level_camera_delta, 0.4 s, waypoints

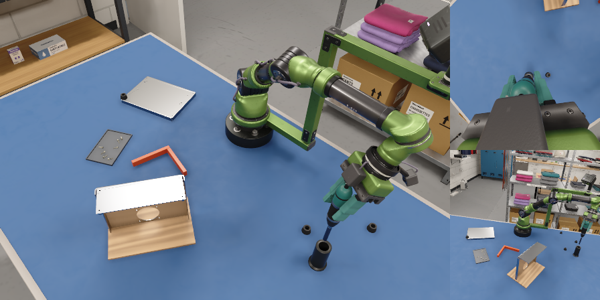R 240 657 461, -45 89 -11, -24 0 97, 37. Camera 913, 0 72 69, 100 -1 0

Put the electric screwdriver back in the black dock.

R502553498500499500490
